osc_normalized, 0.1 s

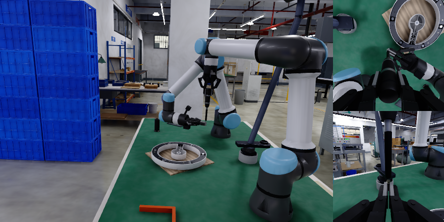R 255 -121 176, -87 50 0, 50 87 0, 2. L 235 -111 375, 2 -2 -100, 100 1 1, 29. Camera 462 1150 542, 1 -97 -23, -100 -2 3

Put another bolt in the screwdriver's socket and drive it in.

[0.000, 0.000, 0.000, 0.000, 0.000, 0.000, 1.00, 0.000, 0.001, 0.032, 0.000, 0.000, 0.000, 1.00]
